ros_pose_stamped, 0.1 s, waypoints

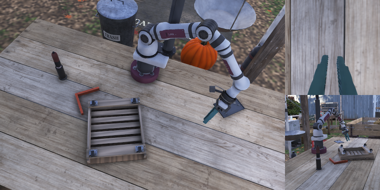R 223 395 66, 41 -29 -86, -89 8 -45, 16. Camera 806 200 986, -54 -13 -83, -33 94 7
pose: {position: {x: 0.2227, y: 0.3953, z: 0.0664}, orientation: {x: -0.629, y: 0.733, z: -0.251, w: 0.066}}
gripper: {position: 0.0164}

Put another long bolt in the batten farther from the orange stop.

pose: {position: {x: 0.1190, y: 0.4825, z: 0.0546}, orientation: {x: -0.543, y: 0.836, z: -0.078, w: 0.010}}
gripper: {position: 0.0114}
